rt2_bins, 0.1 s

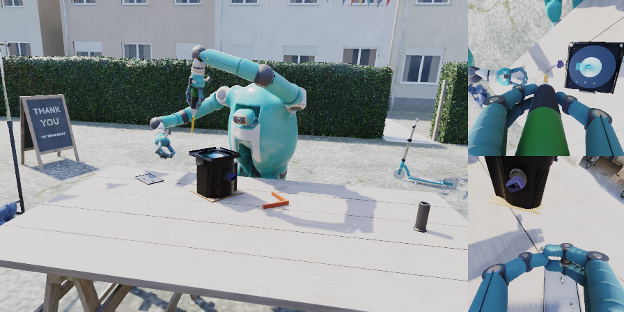R 459 -249 124, 25 71 -65, 95 -7 30, 0, tips 0 -5 128, 12 5 129, -12 5 129. L 435 -71 417, -9 -22 -97, 16 96 -23, 26, tips 0 22 145, 12 -20 146, -12 -22 145. Base. Camera 1514 1061 587, -75 -61 -26, -64 77 3

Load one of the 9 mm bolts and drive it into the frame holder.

0 123 137 135 151 148 113 254 128 128 128 128 128 128 128 128 128 128 128 128 128 128 128 232 128 128 128 128 128 128 128 128 128 128 128 128
